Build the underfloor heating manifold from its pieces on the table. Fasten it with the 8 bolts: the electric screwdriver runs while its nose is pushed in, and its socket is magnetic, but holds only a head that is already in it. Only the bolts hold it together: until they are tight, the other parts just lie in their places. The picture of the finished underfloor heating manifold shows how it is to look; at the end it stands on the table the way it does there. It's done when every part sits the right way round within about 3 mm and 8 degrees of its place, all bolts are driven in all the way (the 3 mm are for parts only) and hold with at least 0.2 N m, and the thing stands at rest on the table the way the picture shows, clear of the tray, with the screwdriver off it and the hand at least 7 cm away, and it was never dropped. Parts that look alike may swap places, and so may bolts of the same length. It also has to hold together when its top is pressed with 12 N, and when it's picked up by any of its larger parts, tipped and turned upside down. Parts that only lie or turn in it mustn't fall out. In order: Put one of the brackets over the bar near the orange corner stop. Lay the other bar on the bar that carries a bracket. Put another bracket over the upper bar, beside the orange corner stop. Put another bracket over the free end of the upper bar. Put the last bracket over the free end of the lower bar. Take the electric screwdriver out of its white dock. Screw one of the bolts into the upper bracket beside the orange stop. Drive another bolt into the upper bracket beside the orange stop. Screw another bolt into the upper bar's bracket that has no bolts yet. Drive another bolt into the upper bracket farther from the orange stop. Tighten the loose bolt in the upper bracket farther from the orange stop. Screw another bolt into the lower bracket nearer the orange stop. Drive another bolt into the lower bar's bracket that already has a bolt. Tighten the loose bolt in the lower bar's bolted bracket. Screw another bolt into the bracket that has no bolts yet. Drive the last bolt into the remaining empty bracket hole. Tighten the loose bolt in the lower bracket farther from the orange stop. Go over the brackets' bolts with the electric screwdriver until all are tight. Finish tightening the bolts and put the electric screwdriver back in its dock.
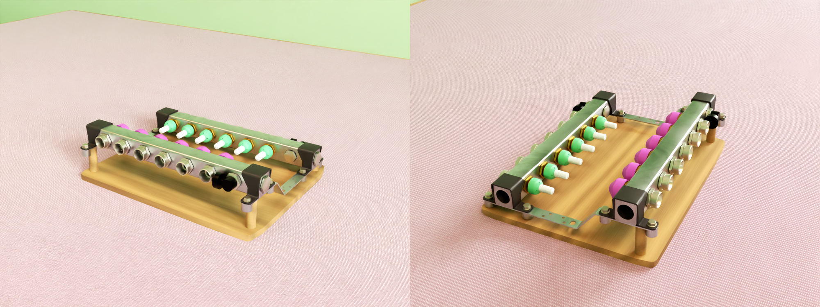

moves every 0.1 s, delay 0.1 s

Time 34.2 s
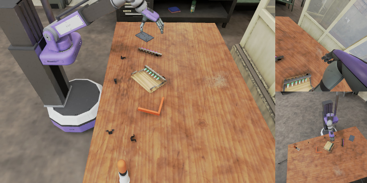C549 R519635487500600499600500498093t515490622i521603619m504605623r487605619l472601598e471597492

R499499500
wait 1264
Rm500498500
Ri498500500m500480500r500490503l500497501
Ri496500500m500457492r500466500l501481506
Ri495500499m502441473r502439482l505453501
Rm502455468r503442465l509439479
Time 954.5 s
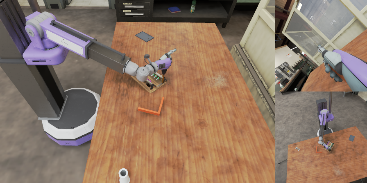C549 R544668478521502598598494479000t565595580i522530564m505529566r489529568l472537572e484668445

R499497499
R499496499500498500500
R499495499
R498495500
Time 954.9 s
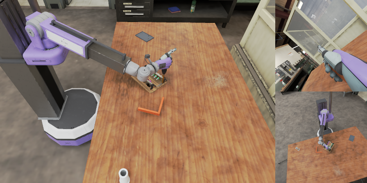C549 R544668478518502598598494482000t565595580i522530564m505529566r489529568l472537572e485667444

R498496500
hold
hold
hold
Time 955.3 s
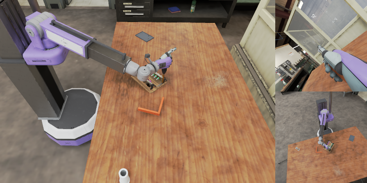C549 R544667478518502598598494482000t565595580i522530564m505529566r489529568l472537572e485667444

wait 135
R499496500
R499492500
R498486502
R497477506
R497471514500499500500
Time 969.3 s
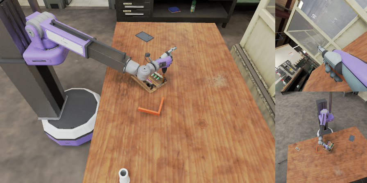C549 R544663479518502598598494482000t565595580i522530564m505529566r489529568l472537572e485662445

R497474529500498500500
R497479544499498500500
R496484554499498500500
R495488556500497500500
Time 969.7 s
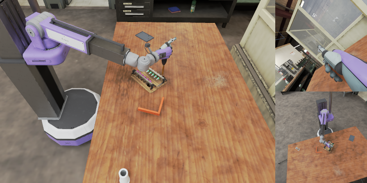C549 R543654492516502599599494484000t565595580i522530564m505529566r489529568l472537572e484655458

R495491556500497500500
R494495554499497500500
R494497554499497500500
R494498554
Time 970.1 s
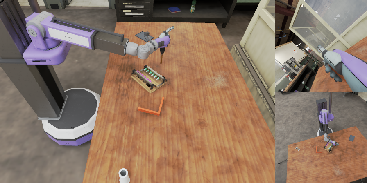C549 R540651518511502599599494489000t565595580i522530564m505529566r489529568l472537572e483653476

R493498555499498500500
R491499555499497500500
R491500555500497500500
R492501555500497501500
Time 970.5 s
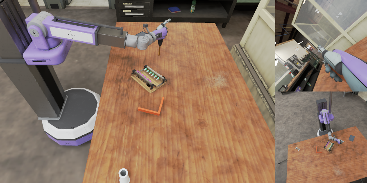C549 R538652538508502600600494492000t565595580i522530564m505529566r489529568l472537572e481653495

R492501555499497501500
R492501554499497500500
R492500554499498500500
R492499554499498500500
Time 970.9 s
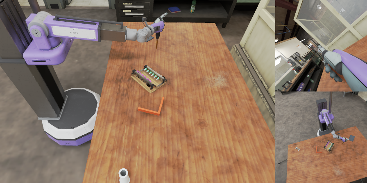C549 R535653561504502600600495496000t565595580i522530564m505529566r489529568l472537572e480654513

R491498554499497500500
R491499553499497500500
R491500554499497500500
R490500553499498500500
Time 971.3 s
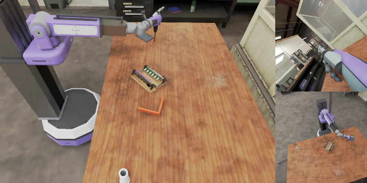C549 R531653586499502600600495501000t565595580i522530564m505529566r489529568l472537572e479654531

R489500552500498500500
R488501552500498500500
R489506551499497500500
R489510551499497500500
